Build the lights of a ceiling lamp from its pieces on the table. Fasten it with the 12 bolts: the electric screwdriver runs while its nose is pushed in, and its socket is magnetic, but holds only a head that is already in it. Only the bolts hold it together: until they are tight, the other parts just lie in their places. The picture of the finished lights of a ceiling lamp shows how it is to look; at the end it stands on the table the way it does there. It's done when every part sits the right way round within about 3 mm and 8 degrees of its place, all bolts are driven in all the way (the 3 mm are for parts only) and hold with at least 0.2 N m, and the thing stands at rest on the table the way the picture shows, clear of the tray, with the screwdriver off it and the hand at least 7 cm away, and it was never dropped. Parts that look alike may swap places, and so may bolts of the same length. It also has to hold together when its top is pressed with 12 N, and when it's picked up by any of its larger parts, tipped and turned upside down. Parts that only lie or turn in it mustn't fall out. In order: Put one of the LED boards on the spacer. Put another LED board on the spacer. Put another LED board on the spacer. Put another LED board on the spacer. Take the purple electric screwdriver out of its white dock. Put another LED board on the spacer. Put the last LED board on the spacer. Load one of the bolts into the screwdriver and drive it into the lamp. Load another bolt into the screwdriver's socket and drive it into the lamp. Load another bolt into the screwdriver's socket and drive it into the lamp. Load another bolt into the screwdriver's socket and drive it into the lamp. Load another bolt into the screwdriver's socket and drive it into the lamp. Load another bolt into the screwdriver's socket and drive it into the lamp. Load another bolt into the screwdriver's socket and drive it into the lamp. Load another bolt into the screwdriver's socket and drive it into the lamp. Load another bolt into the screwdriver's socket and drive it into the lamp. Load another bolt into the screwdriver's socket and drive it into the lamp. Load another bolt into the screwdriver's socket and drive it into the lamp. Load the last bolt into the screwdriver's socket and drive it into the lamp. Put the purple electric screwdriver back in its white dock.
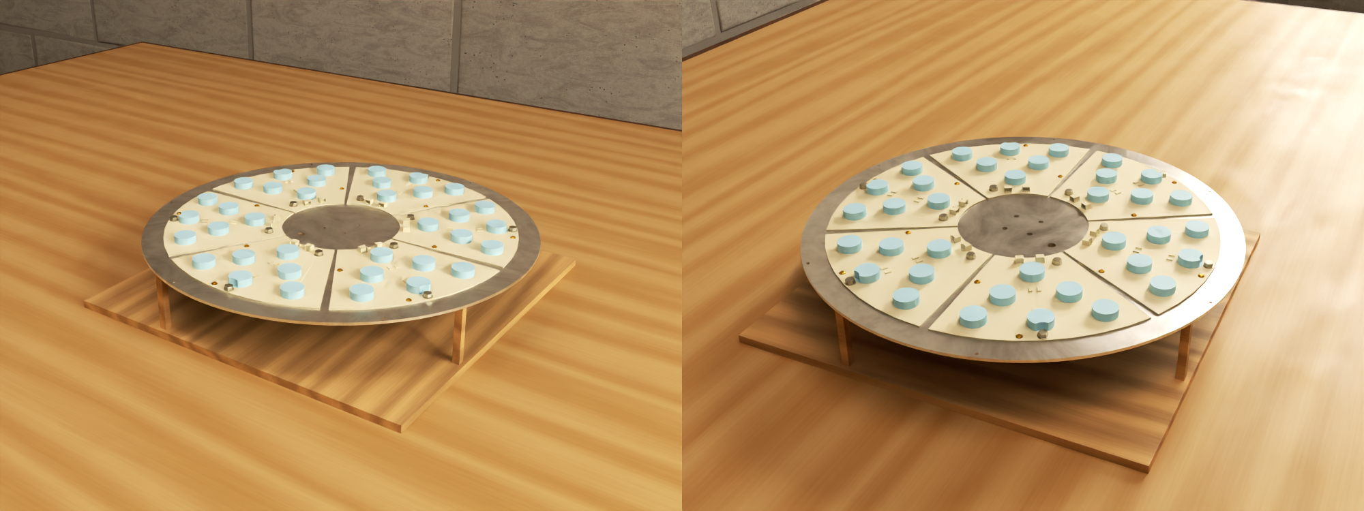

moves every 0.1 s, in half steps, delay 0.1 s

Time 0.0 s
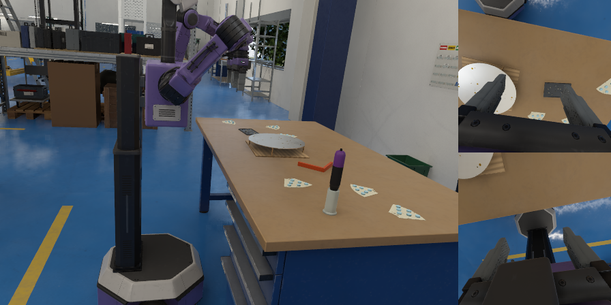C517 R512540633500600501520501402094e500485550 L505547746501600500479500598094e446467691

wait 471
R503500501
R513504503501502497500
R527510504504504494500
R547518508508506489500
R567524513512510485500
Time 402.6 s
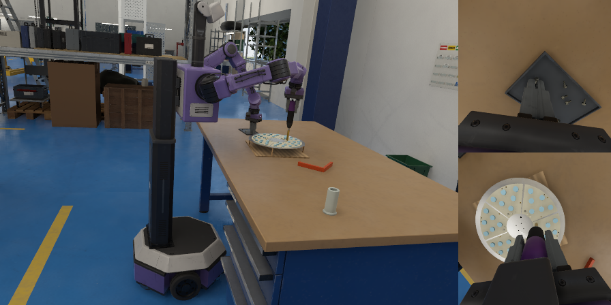C517 R588573708501598521600501493035e552516620 L546627785505600505421500561002e497501778

hold
R499500498
hold
hold
R499500498
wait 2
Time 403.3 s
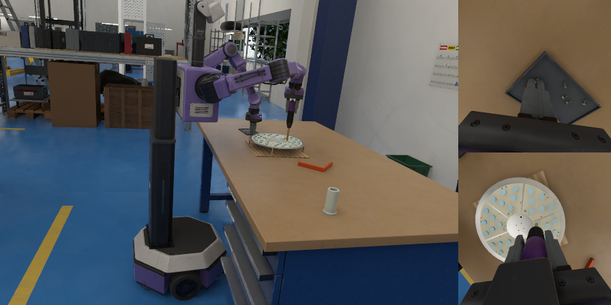C517 R588573708501598521600501493035e552516619 L546627785505600506421500561002e498501777

hold
hold
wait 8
R500502500 L498496501
R500506500 L498486501
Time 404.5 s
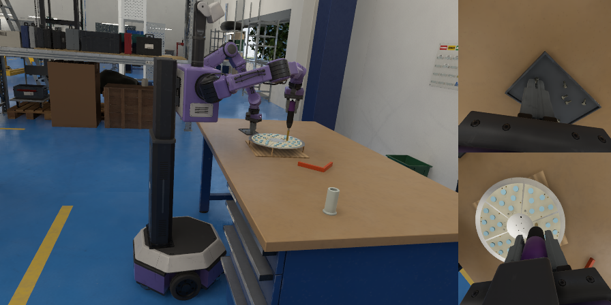C517 R588574708501598522600501493035e552516619 L546627785505600506421500561002e498501777

R500510500 L497466499498500501500
R500514500e504512500 L496440497496500502500
R500514500 L489430474486498512500
R500512500 L477434436464496527500
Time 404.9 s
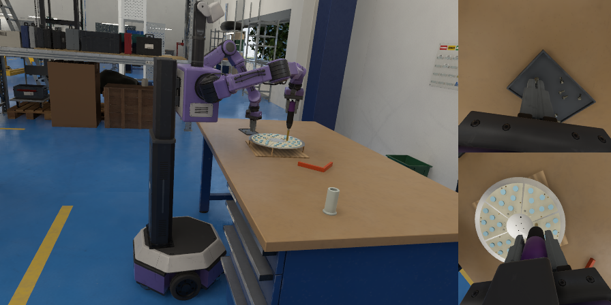C517 R587574708501598522600500493035e552517619 L546620784504600504421501561002e494497778

L462452398444496544500
R501510502 L452468374429496554500
R501510502 L447478363421496557500e505576564
L445484360418494559500
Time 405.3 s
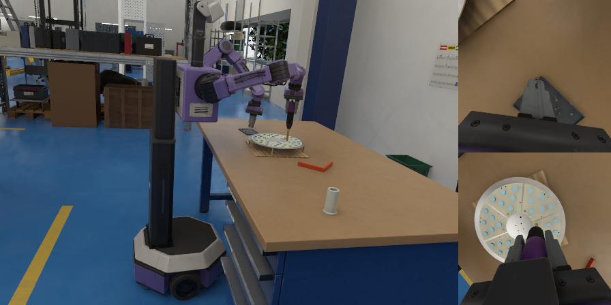C517 R587575708501598522600500493035e552517619 L540614771485597479419500559002e490499784

L445484360416494560500
L446482361416494560500
L451480366417494557500
L455480375421494553500
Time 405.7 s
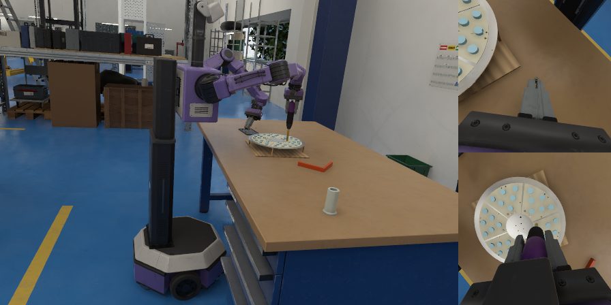C517 R587575708501598521600500493035e552517619 L532611750460572443418500557002e494512791

L465482395433494545500
R501508502 L473486420447494533500
L483490448466496522500
R500508500 L490494471479498513500
